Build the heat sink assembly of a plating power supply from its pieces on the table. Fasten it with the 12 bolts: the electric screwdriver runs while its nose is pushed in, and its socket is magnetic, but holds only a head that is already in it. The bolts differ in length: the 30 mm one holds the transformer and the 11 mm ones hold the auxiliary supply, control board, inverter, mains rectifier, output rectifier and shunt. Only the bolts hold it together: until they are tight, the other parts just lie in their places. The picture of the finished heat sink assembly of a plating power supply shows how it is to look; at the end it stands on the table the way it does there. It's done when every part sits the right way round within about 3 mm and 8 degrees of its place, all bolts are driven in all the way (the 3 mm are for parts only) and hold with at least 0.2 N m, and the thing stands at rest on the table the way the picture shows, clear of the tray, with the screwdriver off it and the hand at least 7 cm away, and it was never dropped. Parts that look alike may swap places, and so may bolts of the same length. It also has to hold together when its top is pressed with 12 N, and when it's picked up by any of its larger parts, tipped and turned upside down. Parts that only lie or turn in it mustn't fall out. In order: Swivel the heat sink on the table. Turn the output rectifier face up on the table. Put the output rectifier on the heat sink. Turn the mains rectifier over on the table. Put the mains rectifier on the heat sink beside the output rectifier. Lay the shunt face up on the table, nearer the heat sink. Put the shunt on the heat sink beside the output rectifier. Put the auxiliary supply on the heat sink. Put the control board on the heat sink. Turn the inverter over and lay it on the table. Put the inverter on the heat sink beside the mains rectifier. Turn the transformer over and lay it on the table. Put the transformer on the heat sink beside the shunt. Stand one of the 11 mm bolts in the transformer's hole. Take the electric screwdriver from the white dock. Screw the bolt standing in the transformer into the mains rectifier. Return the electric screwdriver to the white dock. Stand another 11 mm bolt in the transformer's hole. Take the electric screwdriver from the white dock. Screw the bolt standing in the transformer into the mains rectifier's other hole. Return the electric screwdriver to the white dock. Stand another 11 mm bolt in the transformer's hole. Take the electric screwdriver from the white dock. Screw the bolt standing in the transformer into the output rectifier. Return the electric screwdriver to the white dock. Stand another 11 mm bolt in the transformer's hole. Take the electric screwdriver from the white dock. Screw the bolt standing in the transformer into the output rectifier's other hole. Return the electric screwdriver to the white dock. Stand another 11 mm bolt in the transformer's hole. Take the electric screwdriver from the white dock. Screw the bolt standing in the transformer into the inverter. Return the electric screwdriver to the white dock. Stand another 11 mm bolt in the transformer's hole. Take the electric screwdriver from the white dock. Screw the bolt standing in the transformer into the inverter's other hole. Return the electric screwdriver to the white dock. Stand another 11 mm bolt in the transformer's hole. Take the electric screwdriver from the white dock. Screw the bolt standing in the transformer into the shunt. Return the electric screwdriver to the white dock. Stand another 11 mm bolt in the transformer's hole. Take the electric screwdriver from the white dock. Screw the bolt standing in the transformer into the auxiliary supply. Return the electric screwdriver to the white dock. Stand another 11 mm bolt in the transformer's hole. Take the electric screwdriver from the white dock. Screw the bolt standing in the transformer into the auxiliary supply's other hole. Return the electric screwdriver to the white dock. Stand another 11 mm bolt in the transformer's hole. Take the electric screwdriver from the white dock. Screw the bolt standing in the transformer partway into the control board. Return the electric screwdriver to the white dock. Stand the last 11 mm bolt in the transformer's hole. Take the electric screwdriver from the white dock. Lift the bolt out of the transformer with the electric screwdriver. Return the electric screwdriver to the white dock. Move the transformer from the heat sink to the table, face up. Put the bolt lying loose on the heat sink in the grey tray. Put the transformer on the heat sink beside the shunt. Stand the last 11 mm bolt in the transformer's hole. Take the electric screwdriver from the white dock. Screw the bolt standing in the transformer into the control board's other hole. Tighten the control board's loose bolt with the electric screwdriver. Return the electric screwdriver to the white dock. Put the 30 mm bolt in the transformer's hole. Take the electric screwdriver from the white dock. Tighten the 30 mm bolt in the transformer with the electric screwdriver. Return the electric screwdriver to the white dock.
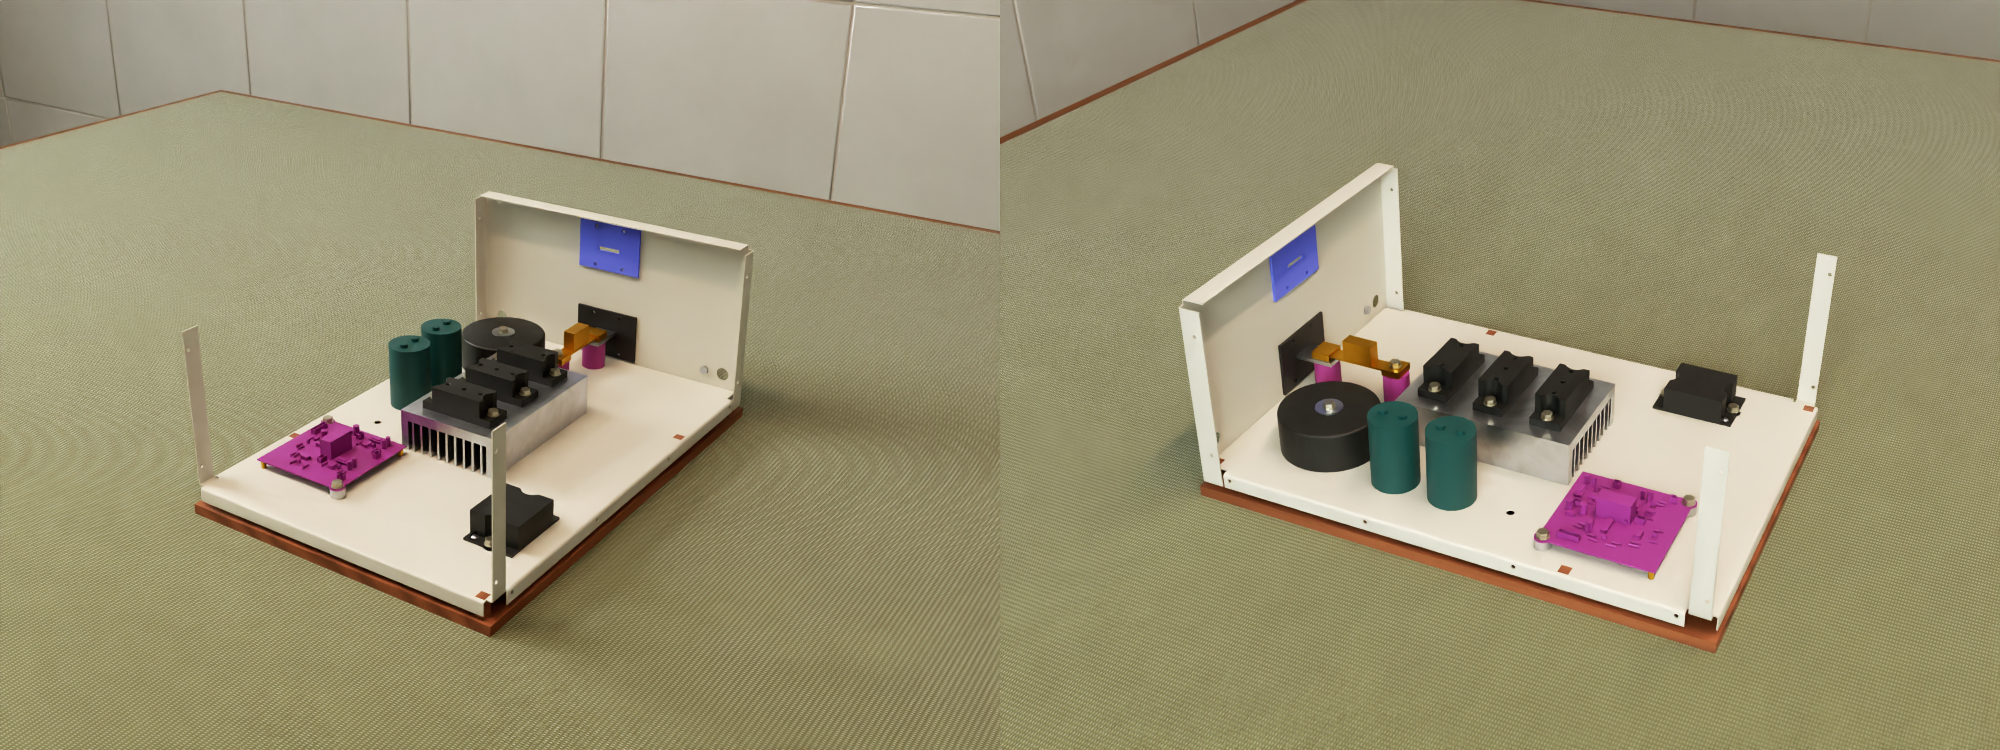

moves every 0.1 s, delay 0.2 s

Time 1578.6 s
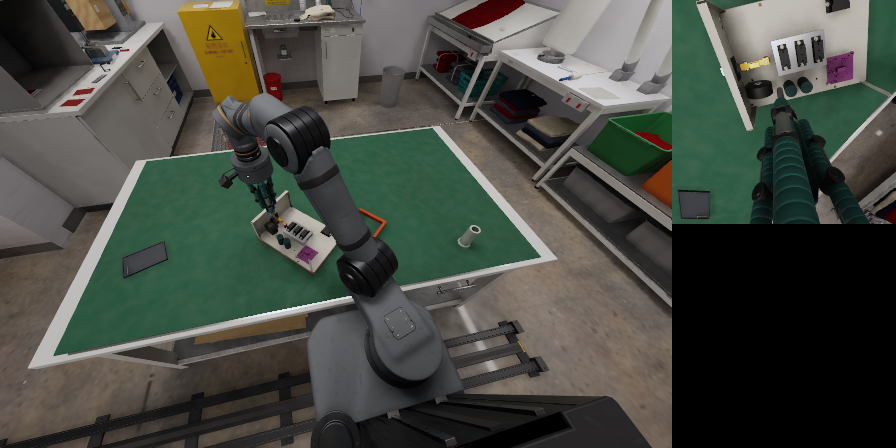C553 R444642379502600499600497495030e486555339

R497504502
R499501501
hold
hold
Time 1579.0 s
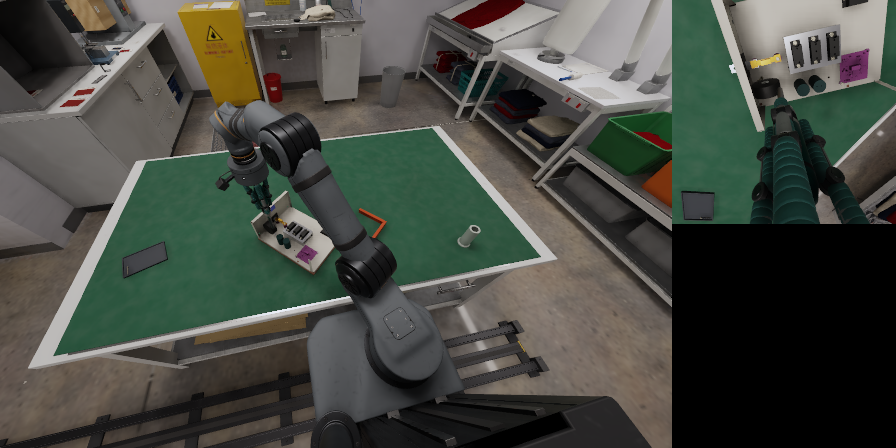C553 R440645381502600499600498495030e481559342

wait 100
R499499501
R499498501
R499497501
R499497500
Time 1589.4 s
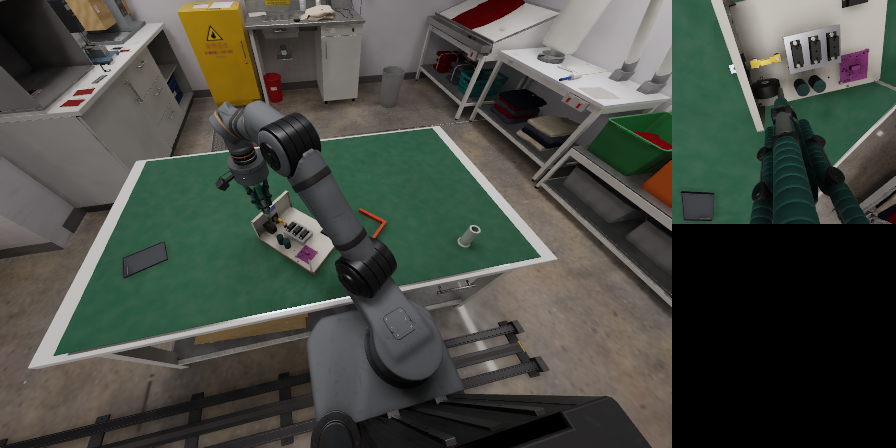C553 R441645381502600499600498495030e481559342

R500497500
R500497500
R500496500
R500496500
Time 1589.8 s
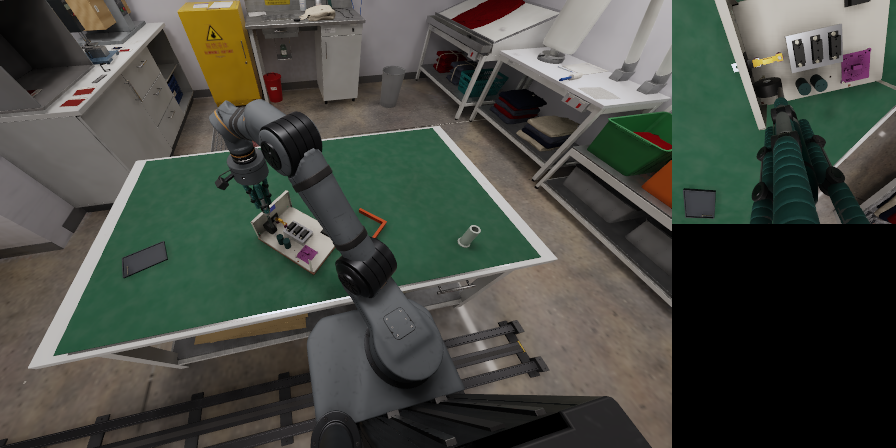C553 R440644381501600500600499495030e482559341

R501496500
R501495499
R500494499
R500493500
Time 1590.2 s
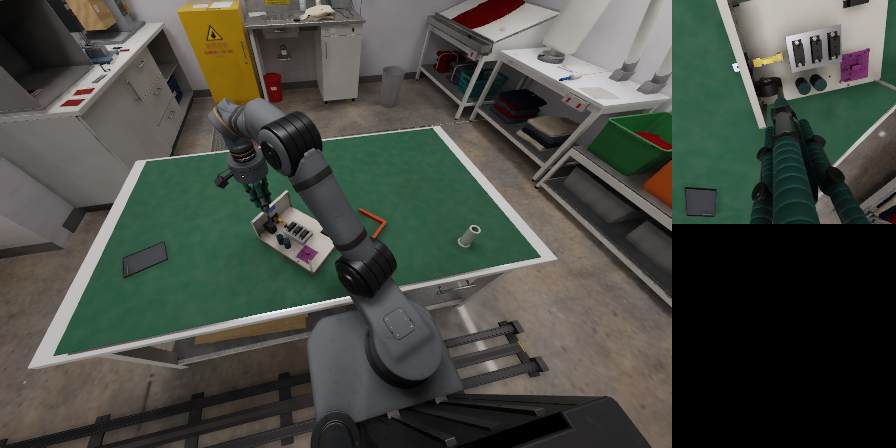C553 R440643381501600500600499495030e482559341

R500490500
R500488500
R500487499
R500489500
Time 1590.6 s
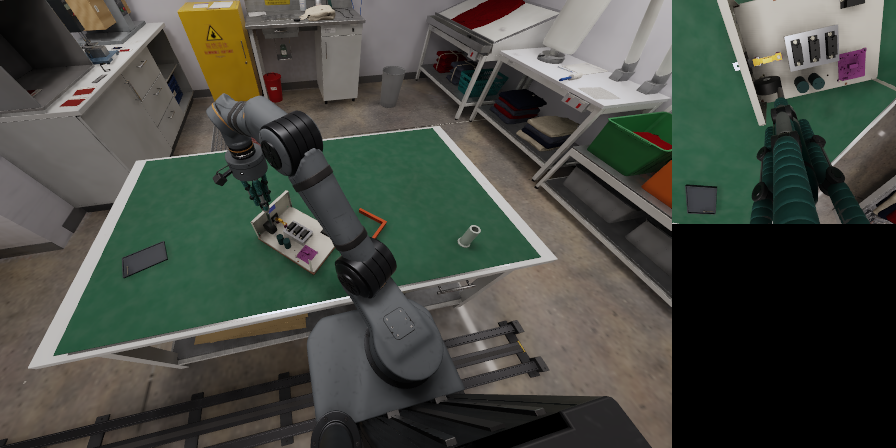C553 R440640381501600500600499495030e482558341

R501492500
R501496500
R500498501
R500499500
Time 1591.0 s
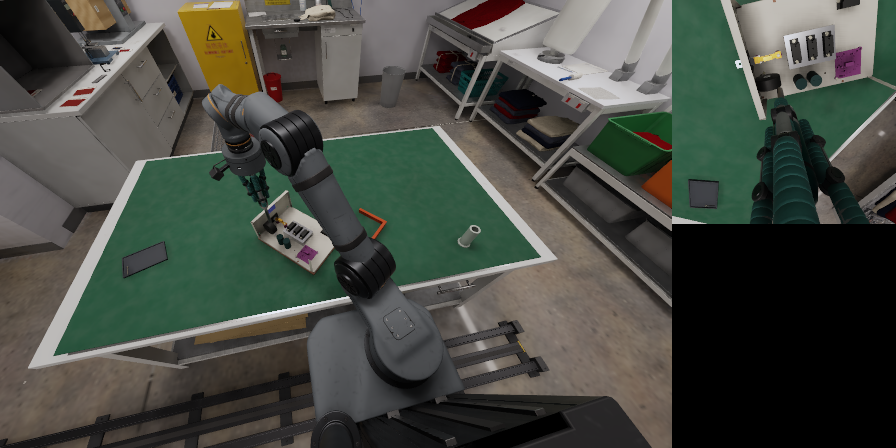C553 R440636381501600500600499495030e482557340

hold
hold
hold
hold
hold
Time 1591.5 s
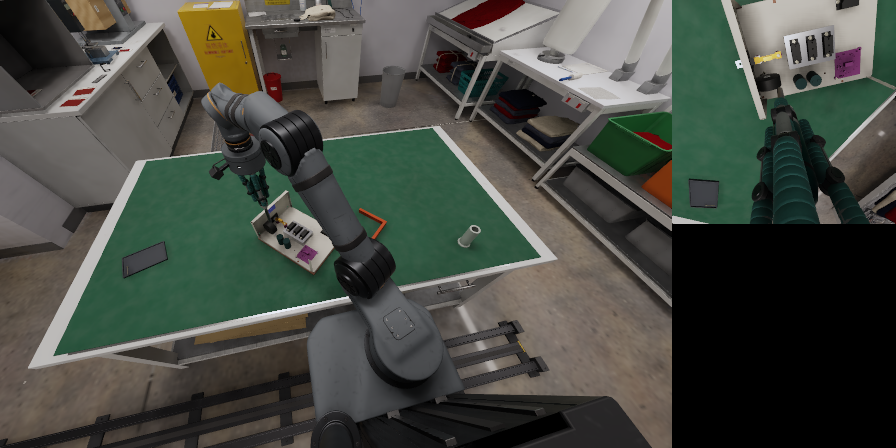C553 R440635381501600500600499495030e482558340

hold
hold
R500499500
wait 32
R503499500
R508497500
R517495499
R529493498
R539491498
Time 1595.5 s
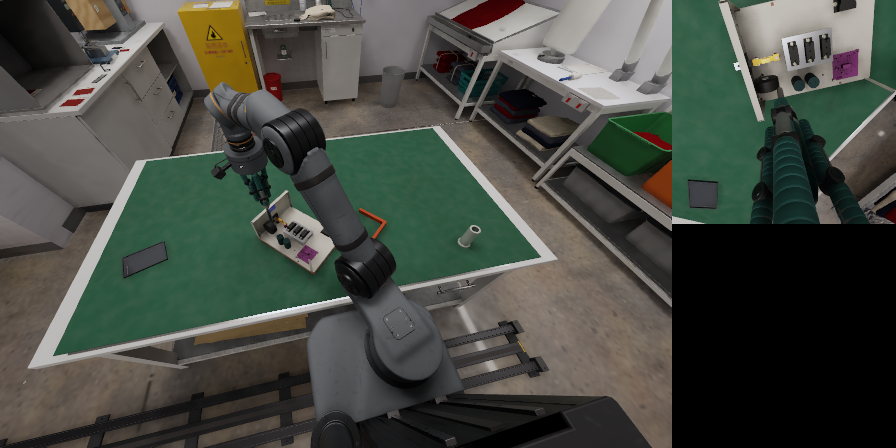C553 R442635381501600500600499495030e484557340

R546490498
R549490497
R550489497
R549489497
